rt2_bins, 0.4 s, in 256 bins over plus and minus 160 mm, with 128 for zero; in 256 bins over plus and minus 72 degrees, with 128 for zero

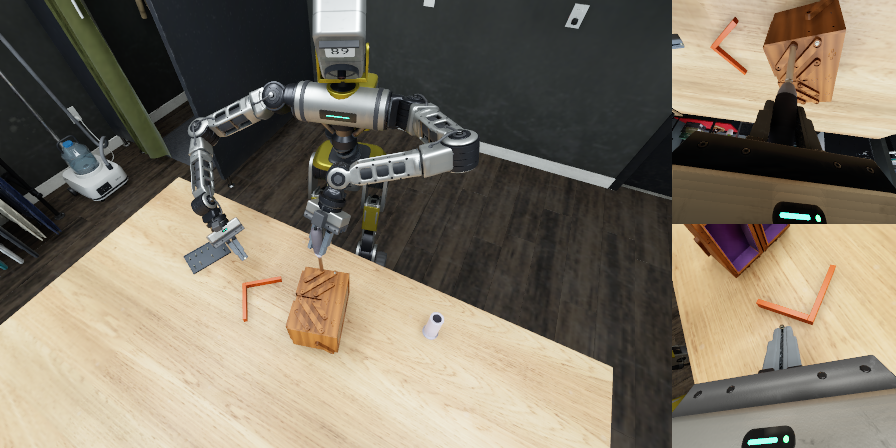R 480 -243 92, 35 61 -71, 85 -52 -3, 2. L 502 39 271, 50 -20 -84, 37 93 1, 29. Base. Camera 969 240 1000, -60 -18 -78, -25 97 -3

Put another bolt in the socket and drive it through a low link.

0 150 196 144 161 107 126 255 128 129 127 128 128 128 210 128 128 128
